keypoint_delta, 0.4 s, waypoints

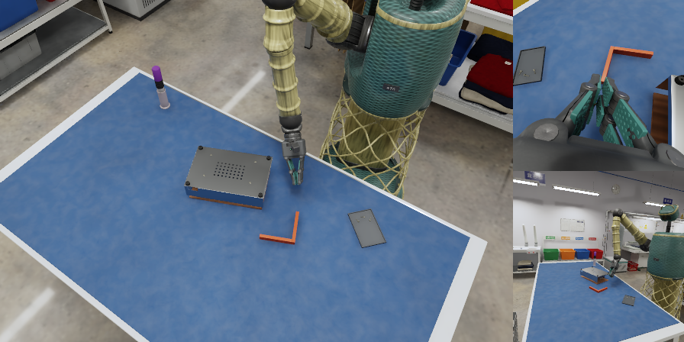R 144 1244 870, 12 69 -71, -95 29 12, 6. Base. Camera 2132, -1 81 59, 100 1 0

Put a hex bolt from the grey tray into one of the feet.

R417491573404474478419468489 B500500500
